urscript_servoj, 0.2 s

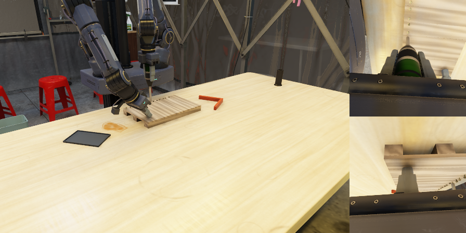R joints 17 50 1 99 23 42 49, 447 -156 43, -7 61 -79, -99 -12 0, 0. L joints -78 47 -39 115 19 43 121, 293 -46 155, -1 1 -100, 100 3 -1, 38. Torso joints 517. Base. Camera 1322 -703 477, -72 57 -40, 62 78 0
servoj([0.2912, 0.8761, 0.0150, 1.7299, 0.4019, 0.7362, 0.8576]) # right
rq_move(255) # right
servoj([-1.3630, 0.8121, -0.6721, 2.0143, 0.3353, 0.7446, 2.1125]) # left
rq_move(168) # left
set_torso([0.517])
set_base([0.000, 0.000, 0.0000])

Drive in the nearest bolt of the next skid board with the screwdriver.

servoj([0.2891, 0.8802, 0.0126, 1.7290, 0.4001, 0.7321, 0.8596]) # right
servoj([-1.3535, 0.8147, -0.6644, 2.0201, 0.3428, 0.7286, 2.1036]) # left
rq_move(191) # left
